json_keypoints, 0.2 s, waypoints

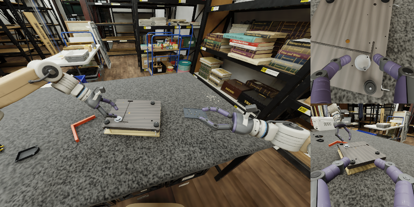R 421 -200 961, 50 86 -11, 87 -50 0, 45, tips 0 -31 146, 0 30 146. L 524 215 877, 12 -62 -78, -98 -18 -1, 40, tips 0 28 146, 0 -29 147. Base. Head 0 39. Camera 121 2 1262, 78 0 -63, 0 -100 0
{"right": {"points": [360.8, -303.0, 973.4, 392.8, -183.6, 960.7, 448.6, -215.9, 960.7], "thumb": [0.0, -30.8, 146.2], "index": [0.0, 30.3, 146.5]}, "left": {"points": [509.1, 289.3, 970.0, 493.9, 209.7, 876.5, 553.2, 220.5, 877.1], "thumb": [0.0, 28.3, 145.9], "index": [0.0, -28.6, 146.7]}, "base": [0.0, 0.0, 0.000], "head": [-0.002, 0.678]}

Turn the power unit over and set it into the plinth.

{"right": {"points": [360.0, -302.5, 973.6, 392.0, -183.1, 961.2, 447.8, -215.4, 961.2], "index": [0.0, 30.2, 146.5]}, "left": {"points": [508.6, 290.0, 970.3, 493.5, 210.4, 876.8, 552.7, 221.1, 877.4], "thumb": [0.0, 29.1, 146.7]}, "base": [-9.3, -23.4, 0.024]}
